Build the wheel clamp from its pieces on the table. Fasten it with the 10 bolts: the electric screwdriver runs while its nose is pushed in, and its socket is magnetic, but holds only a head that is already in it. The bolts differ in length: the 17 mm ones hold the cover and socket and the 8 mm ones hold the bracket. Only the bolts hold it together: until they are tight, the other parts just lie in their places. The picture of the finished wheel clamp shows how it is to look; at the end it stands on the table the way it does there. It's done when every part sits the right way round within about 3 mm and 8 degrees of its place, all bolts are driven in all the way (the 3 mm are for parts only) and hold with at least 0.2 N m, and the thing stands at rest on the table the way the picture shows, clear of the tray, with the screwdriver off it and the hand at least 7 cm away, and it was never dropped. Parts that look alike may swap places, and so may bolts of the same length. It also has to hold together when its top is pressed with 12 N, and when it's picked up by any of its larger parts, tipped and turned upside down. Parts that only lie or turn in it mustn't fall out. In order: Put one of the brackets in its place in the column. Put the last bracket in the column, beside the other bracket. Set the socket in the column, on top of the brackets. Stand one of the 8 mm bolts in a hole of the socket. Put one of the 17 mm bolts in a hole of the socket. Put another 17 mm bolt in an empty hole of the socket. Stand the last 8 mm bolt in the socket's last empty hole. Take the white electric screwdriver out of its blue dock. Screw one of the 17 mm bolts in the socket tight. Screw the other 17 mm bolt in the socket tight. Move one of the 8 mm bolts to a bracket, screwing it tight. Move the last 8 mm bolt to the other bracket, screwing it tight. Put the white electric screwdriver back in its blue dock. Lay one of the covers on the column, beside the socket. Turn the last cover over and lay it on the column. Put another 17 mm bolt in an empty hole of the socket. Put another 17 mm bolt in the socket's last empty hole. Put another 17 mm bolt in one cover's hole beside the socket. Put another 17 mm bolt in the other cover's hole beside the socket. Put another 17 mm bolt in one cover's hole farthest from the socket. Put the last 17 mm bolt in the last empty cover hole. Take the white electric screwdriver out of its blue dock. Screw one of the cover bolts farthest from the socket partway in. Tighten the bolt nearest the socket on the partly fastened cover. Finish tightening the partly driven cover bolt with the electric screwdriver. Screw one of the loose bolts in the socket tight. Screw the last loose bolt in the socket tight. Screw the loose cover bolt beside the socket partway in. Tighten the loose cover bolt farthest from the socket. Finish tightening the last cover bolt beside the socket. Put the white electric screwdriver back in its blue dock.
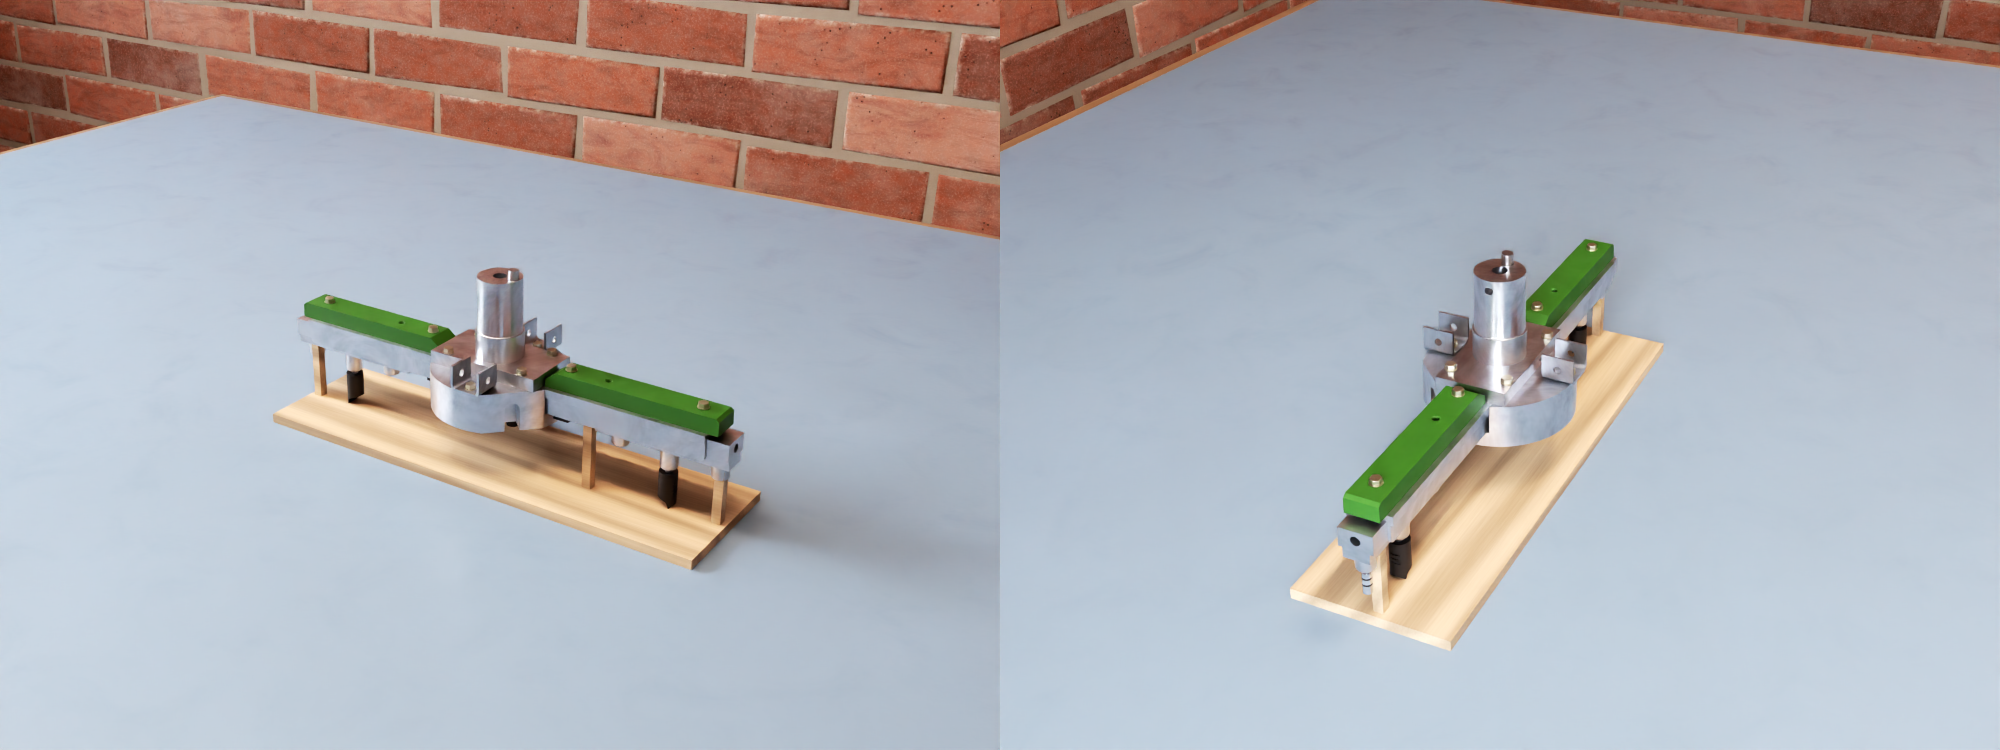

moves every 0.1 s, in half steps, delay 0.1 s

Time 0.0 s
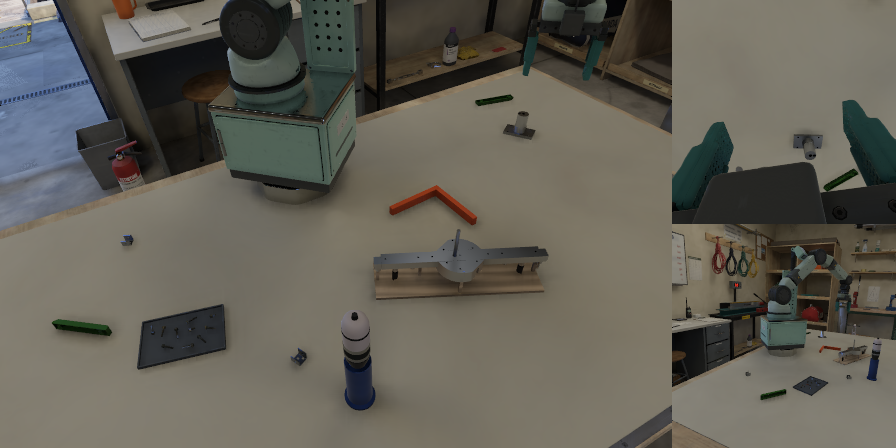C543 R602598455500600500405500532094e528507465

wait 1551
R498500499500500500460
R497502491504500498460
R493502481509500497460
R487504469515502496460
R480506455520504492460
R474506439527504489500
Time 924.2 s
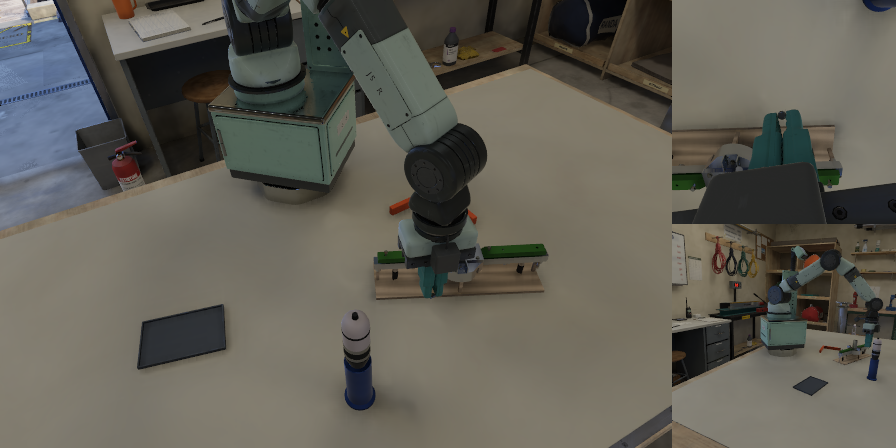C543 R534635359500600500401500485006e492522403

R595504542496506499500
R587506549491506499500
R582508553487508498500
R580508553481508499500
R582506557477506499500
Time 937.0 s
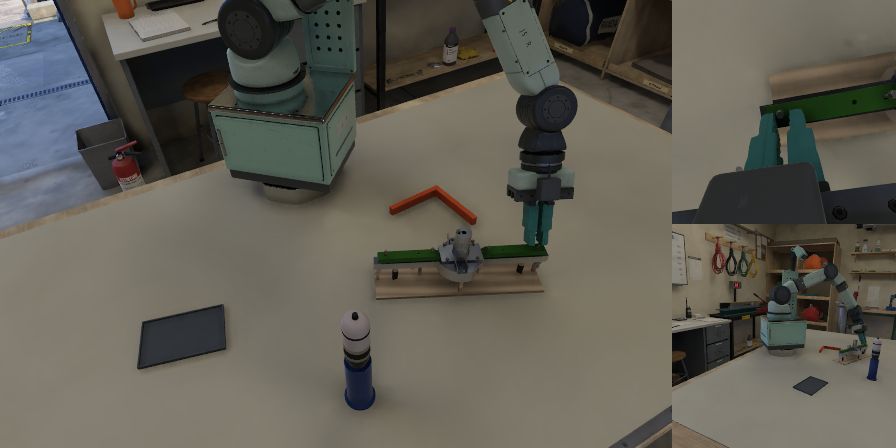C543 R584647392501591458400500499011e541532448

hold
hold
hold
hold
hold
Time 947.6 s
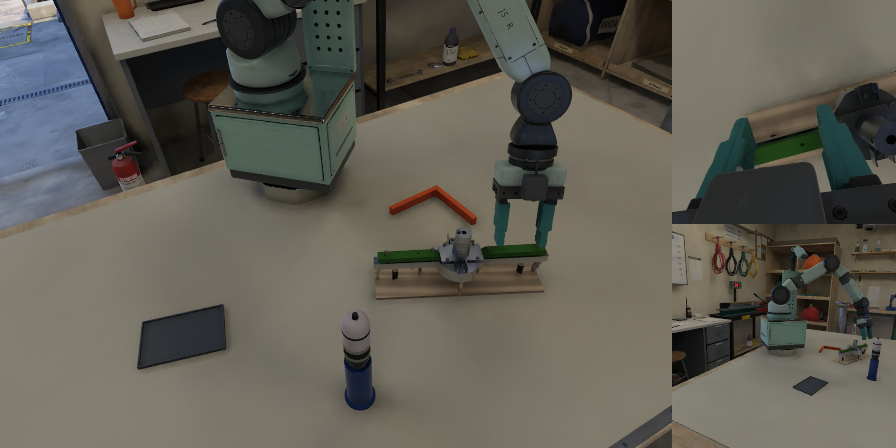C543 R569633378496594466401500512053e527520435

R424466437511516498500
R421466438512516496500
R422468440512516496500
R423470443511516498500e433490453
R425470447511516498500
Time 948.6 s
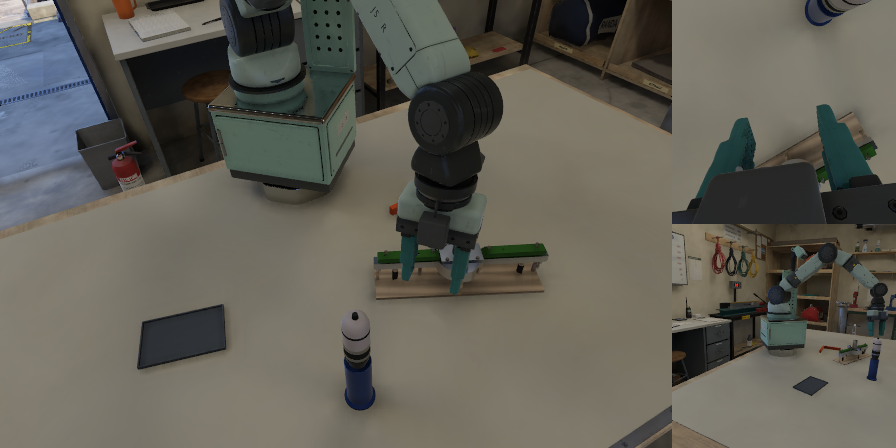C543 R527615346495599489409501541053e493513411

R425474457511514495500
R434484463508514496500
R444496469508512496500
R460506478507508497500
R474512485
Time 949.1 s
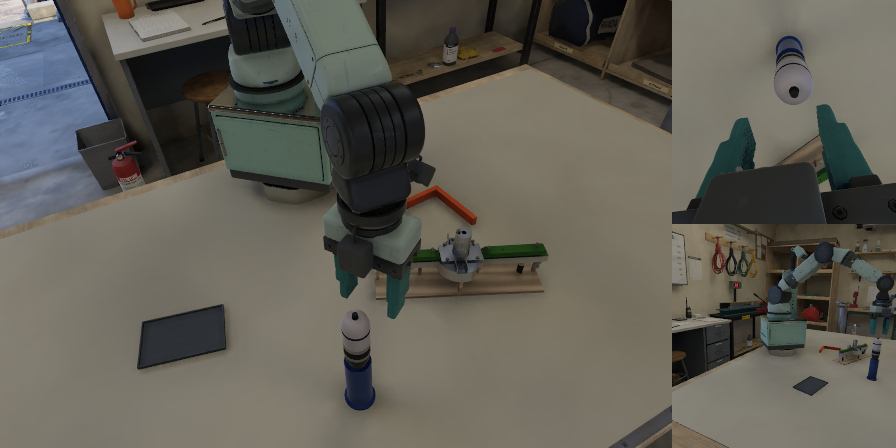C543 R508610335499600498415500553053e481515404

R488514492500502500500
R495514497
R500510500
hold
hold
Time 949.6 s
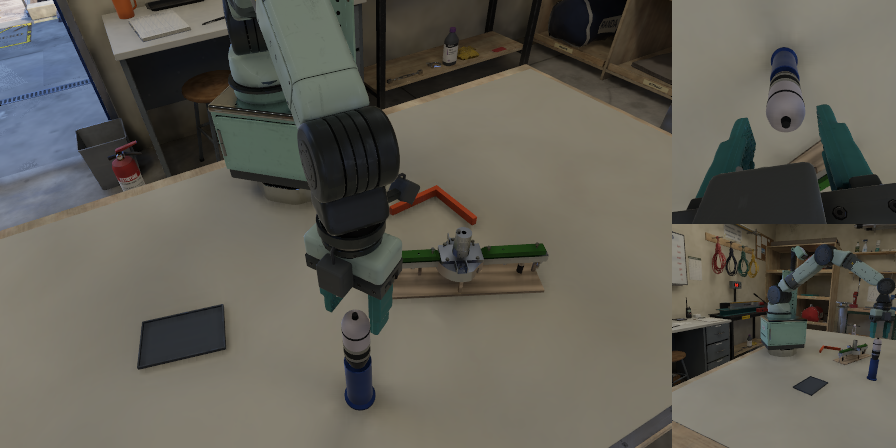C543 R504613333500600499416500555053e479518402

hold
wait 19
R500506500
R499512502
R498526499
R499538497
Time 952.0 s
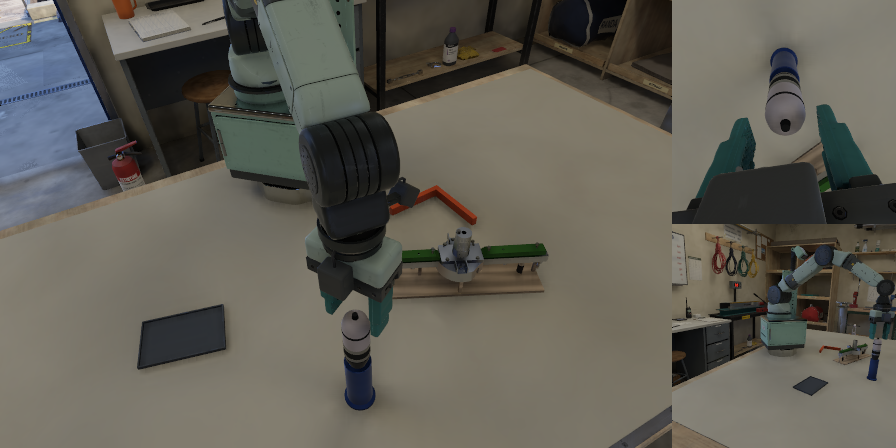C543 R504615333500600499416500555053e479518402

R498548499
R498554499
R498550499
R500542500
R500524500
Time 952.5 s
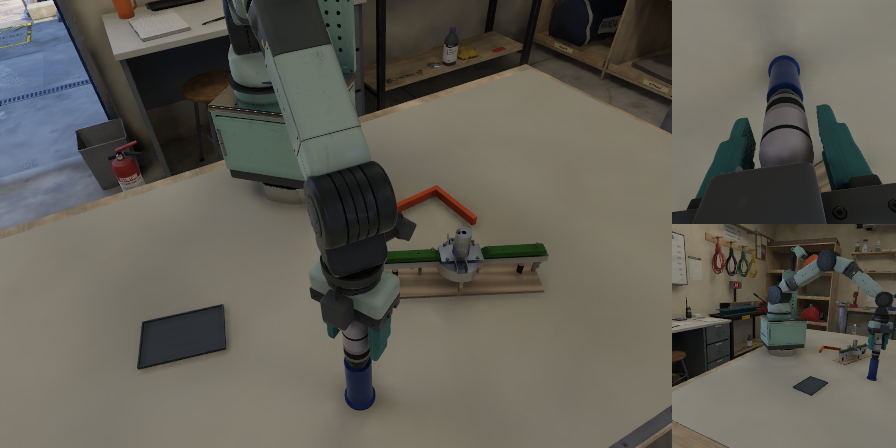C543 R503628332500600499416500555053e480525398

R499512502
R500504500
hold
R500500500500500500460
R500498500500500500460
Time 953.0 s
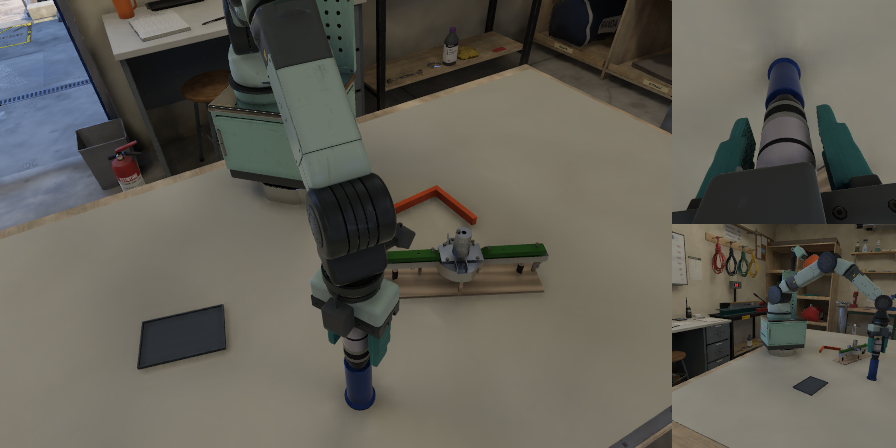C543 R503631333500600499416500555053e481527397

R500498500500500500460
R500500500500500500460
R501500498500500500490
R501500498500500500490
R500500500499500497490
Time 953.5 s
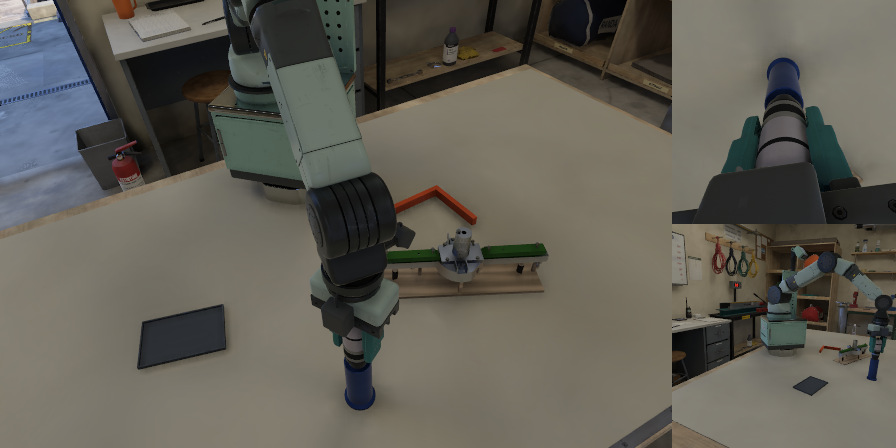C543 R503630333499600500416500555036e481527397

hold
R501500498500500500500
hold
hold
hold
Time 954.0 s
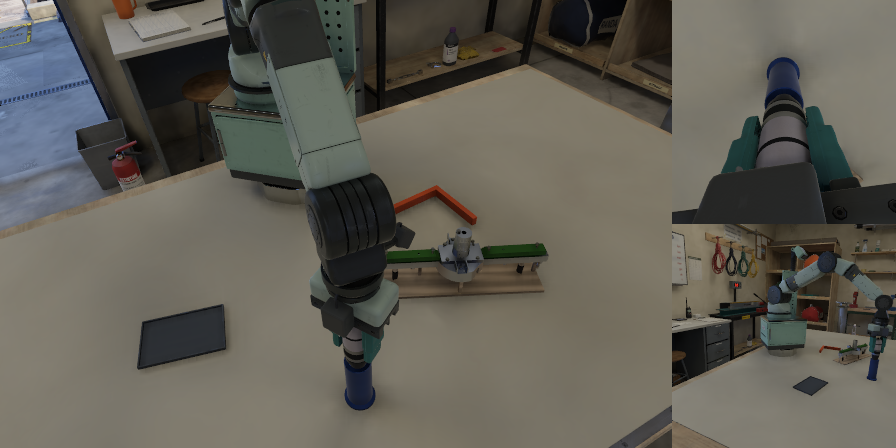C543 R503630333500600500416500555036e481527397

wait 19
R500498500
R500490500
R502476501
R502456501
R502436501
R503422499
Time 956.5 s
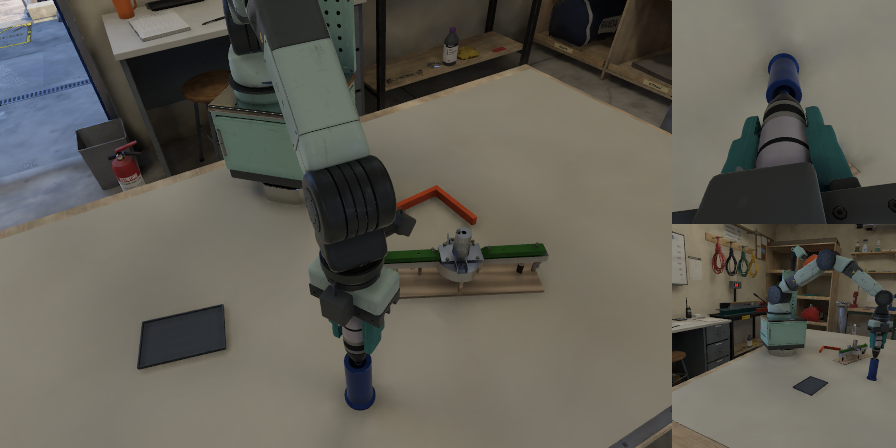C543 R504624333500600500416500555036e480524398

R501418498
R500426500
R500440500
R501464503
R502482511500496500500
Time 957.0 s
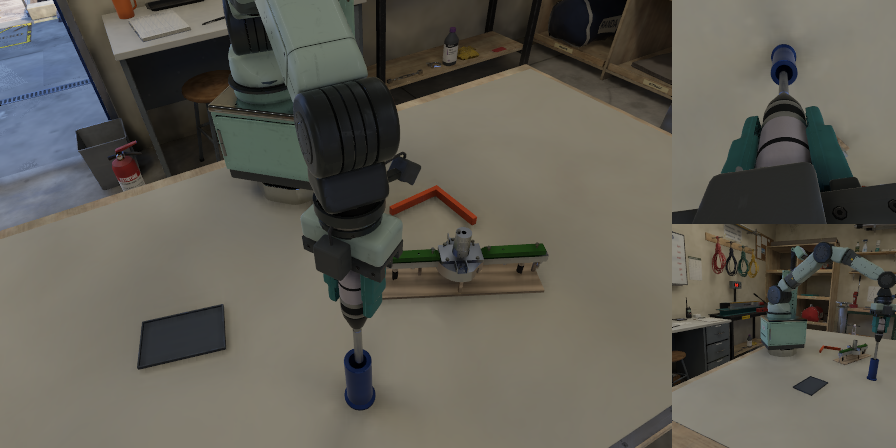C543 R504605333500600499416500555036e479515404

R506486523500492500500
R510488538500488500500
R515490556500484500500
R520492571500480500500
R521496579500476500500
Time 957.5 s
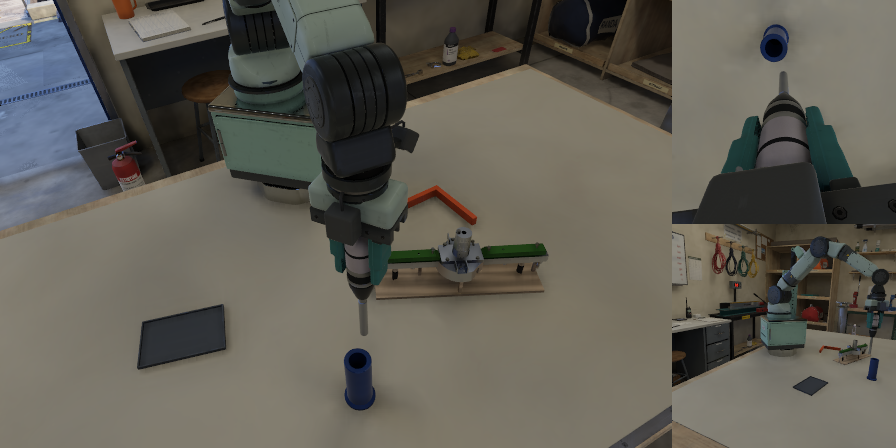C543 R506603343500600499411500545036e479508410

R523500588503472499500
R525502589503472499500
R525504592500472500500
R522504589500474500500
R523504588502474501500
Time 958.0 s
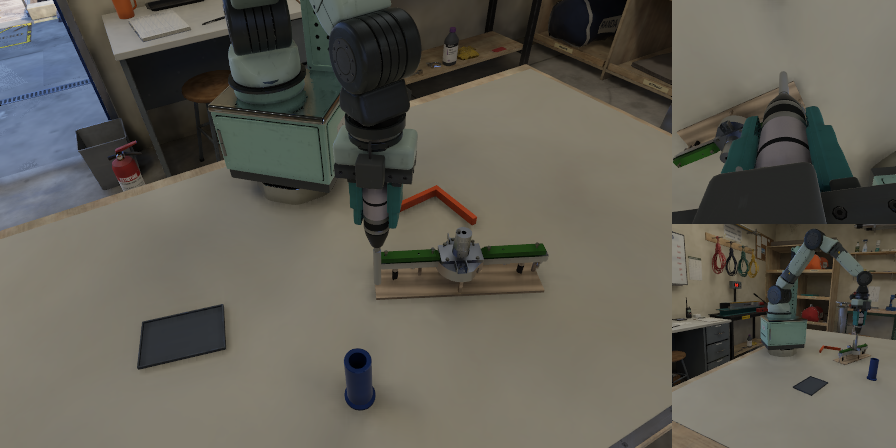C543 R513604368500600499402501521036e478497422

R520508581502476501500
R516508569503480499500
R513506552501484498500
R509504533500488500500
R502504518
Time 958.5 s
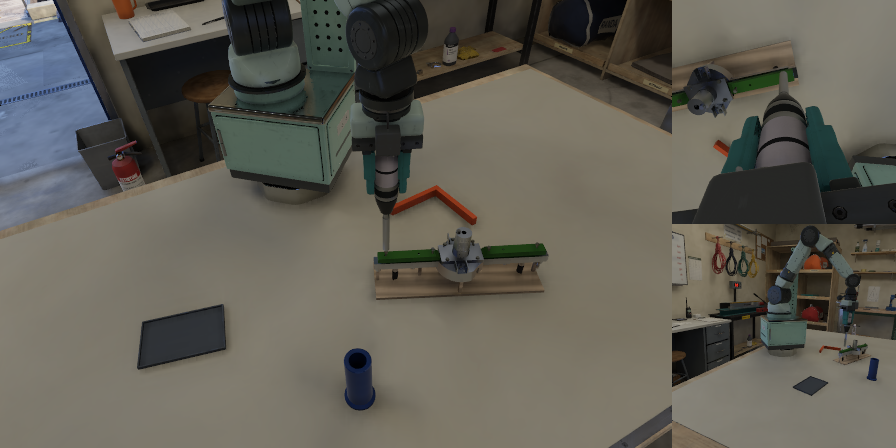C543 R517606386500600500400500502036e479491431

R502502508500498500500
R501500503
hold
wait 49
R500500500
R501504503
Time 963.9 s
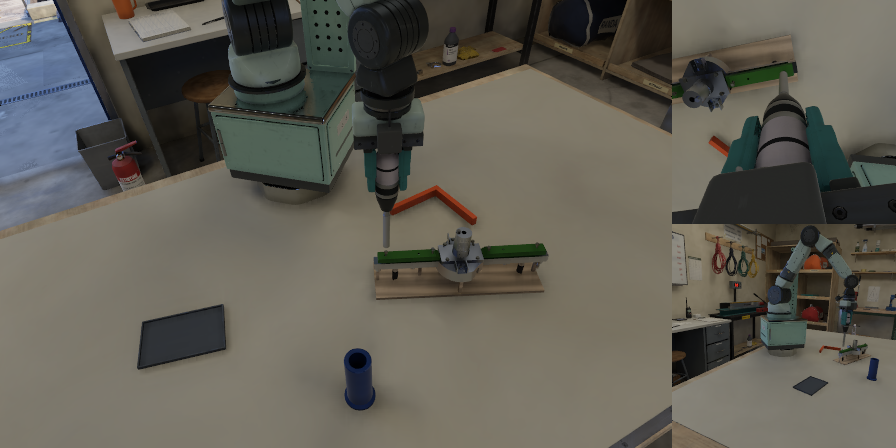C543 R517607388500600500400500500036e479491432

R500506507
R500508507
R501508506
R502508504
R502506501
